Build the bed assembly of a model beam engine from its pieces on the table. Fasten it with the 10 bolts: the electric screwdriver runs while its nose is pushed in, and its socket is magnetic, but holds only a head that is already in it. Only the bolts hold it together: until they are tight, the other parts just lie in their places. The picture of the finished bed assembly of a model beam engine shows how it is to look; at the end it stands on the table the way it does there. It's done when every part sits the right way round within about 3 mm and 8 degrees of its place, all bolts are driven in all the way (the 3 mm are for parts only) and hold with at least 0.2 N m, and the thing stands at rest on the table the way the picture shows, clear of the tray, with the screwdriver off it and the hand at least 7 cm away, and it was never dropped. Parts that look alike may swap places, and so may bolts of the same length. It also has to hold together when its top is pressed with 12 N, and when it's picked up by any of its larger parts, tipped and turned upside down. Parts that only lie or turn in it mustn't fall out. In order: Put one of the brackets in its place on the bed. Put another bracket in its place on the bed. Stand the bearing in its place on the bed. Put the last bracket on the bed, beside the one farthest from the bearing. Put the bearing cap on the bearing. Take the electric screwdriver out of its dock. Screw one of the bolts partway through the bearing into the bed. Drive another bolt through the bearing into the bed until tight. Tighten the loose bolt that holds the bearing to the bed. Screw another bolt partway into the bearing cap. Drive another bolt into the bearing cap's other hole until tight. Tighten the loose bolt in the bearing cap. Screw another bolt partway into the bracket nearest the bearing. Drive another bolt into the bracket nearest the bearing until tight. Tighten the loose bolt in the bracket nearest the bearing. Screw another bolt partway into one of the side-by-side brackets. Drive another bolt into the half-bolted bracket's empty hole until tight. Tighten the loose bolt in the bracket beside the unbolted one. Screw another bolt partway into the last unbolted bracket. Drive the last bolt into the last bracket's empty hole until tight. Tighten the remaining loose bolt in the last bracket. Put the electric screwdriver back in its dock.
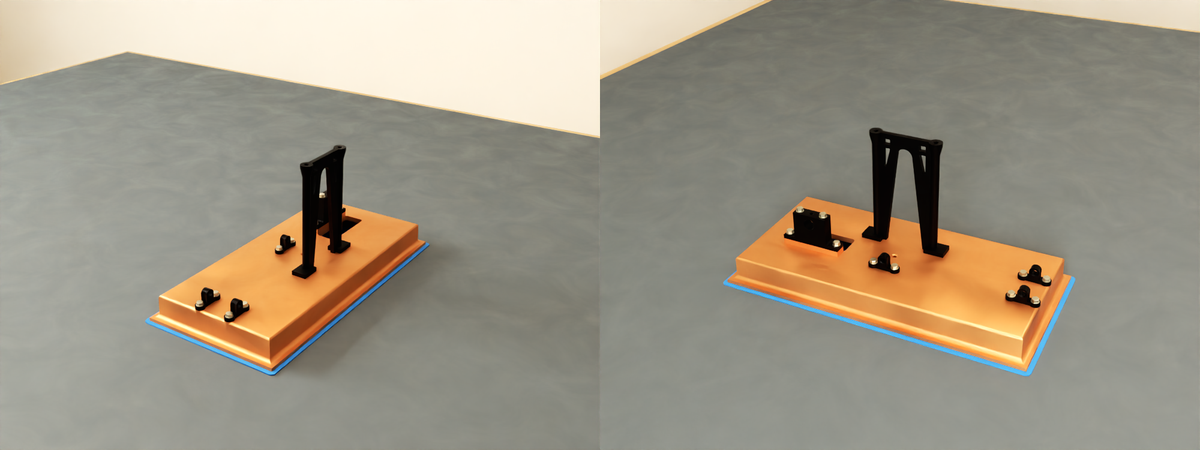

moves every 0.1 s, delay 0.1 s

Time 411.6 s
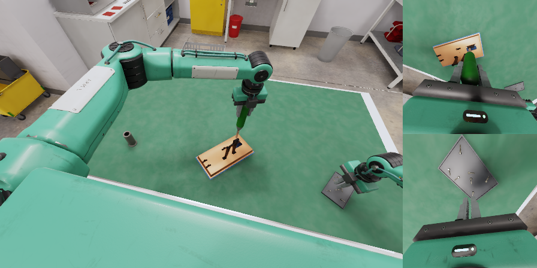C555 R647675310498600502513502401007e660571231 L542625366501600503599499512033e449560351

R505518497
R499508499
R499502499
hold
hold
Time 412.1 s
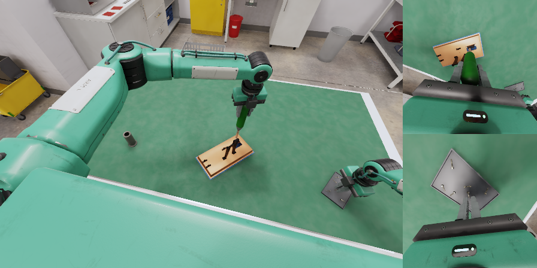C555 R651684309499600500506500400007e659574234 L542625366501600503599499512033e449560351

hold
hold
hold
hold
hold
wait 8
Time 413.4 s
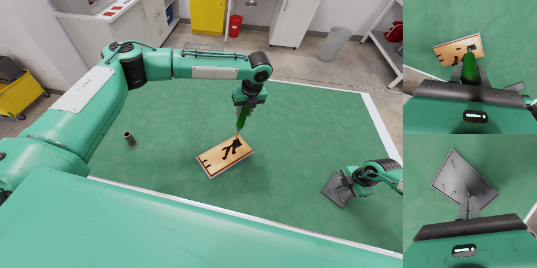C555 R651684309499600500506500400007e659574234 L542625366501600503599499512033e449560351

hold
hold
hold
hold
hold
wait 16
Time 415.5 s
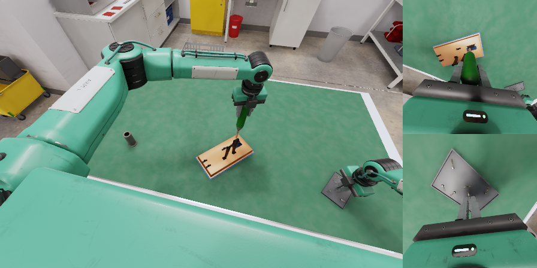C555 R651684309499600500506500400007e659574234 L542625366501600503599499512033e449560351

hold
hold
hold
hold
hold
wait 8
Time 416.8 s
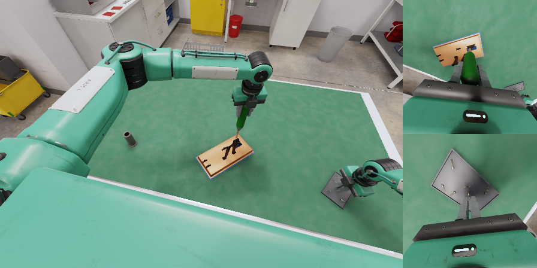C555 R651684309499600500506500400007e659574234 L542625366501600503599499512033e449560351

hold
hold
hold
hold
hold
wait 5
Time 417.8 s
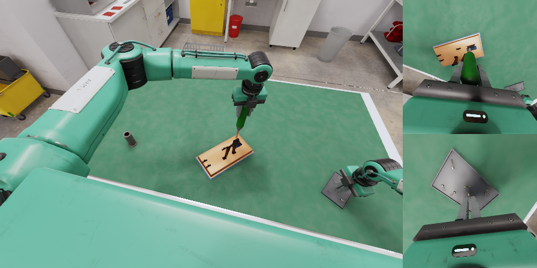C555 R651684309499600500506500400007e659574234 L542625366501600503599499512033e449560351

hold
hold
hold
hold
hold
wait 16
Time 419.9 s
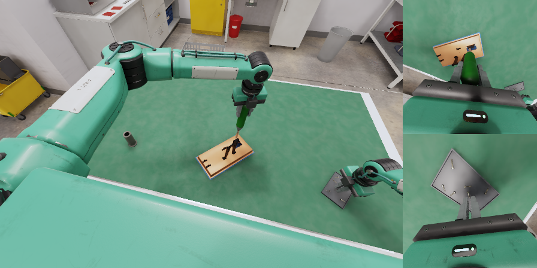C555 R651684309499600500506500400007e659574234 L542625366501600503599499512033e449560351

hold
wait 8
R499499499
R499500499
R499502500500501499500
R499503500
